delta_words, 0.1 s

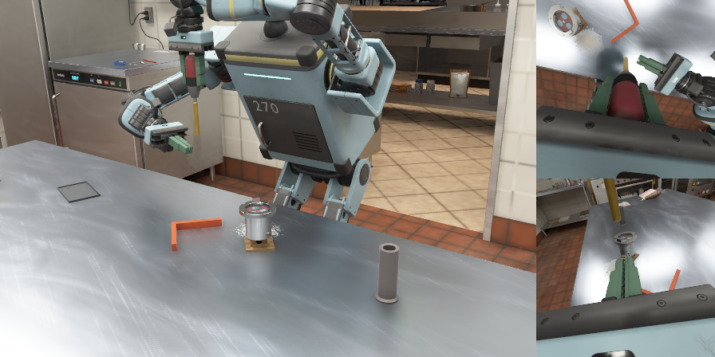R -231 434 1441, 67 23 -71, -71 -7 -70, 2. L -193 245 1407, 0 100 1, -80 0 60, 36. Base. Camera 630, -1 34 94, 100 3 0

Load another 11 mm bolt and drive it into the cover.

R right 24 up 8 near 17 cw 1 tipright 5 close 2 L left 2 down 9 away 2 tipaway 0 close 10 B500500500
